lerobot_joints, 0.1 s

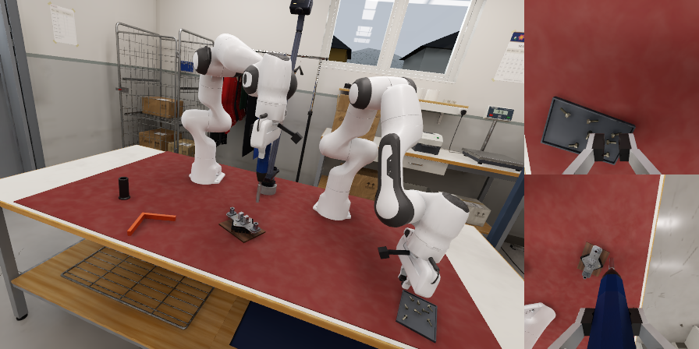R joints 37 16 10 93 -3 71 -43, 511 97 362, 0 0 -100, 100 0 0, 34. L joints -7 26 -19 128 28 34 47, 533 590 73, 0 -14 -99, -99 -10 1, 15. Camera 1262 304 576, -90 -25 -35, -31 94 13
{"right_j1.pos": 36.9, "right_j2.pos": 15.9, "right_j3.pos": 9.7, "right_j4.pos": 93.2, "right_j5.pos": -2.9, "right_j6.pos": 71.5, "right_j7.pos": -42.8, "right_grip.pos": 43, "left_j1.pos": -7.2, "left_j2.pos": 25.6, "left_j3.pos": -18.7, "left_j4.pos": 128.0, "left_j5.pos": 27.8, "left_j6.pos": 33.8, "left_j7.pos": 47.3, "left_grip.pos": 19}

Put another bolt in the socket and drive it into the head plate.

{"right_j1.pos": 36.9, "right_j2.pos": 15.9, "right_j3.pos": 9.7, "right_j4.pos": 93.0, "right_j5.pos": -2.9, "right_j6.pos": 71.7, "right_j7.pos": -42.8, "right_grip.pos": 30, "left_j1.pos": -8.8, "left_j2.pos": 30.9, "left_j3.pos": -20.7, "left_j4.pos": 121.8, "left_j5.pos": 25.8, "left_j6.pos": 33.2, "left_j7.pos": 47.1, "left_grip.pos": 19}
